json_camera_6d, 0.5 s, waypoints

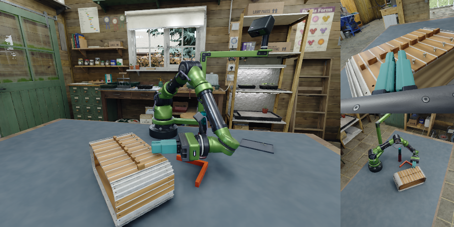R -44 100 470, -100 3 -6, -7 -25 97, 6. Camera 366, 0 -97 -26
{"arm": {"position": [-0.044, 0.100, 0.470], "rotation": [-0.017, -0.967, -0.253, -0.066, -0.252, 0.966], "gripper": 0.006}}

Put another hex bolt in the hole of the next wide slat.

{"arm": {"position": [-0.042, 0.101, 0.472], "rotation": [-0.018, -0.967, -0.253, -0.067, -0.252, 0.966], "gripper": 0.000}}
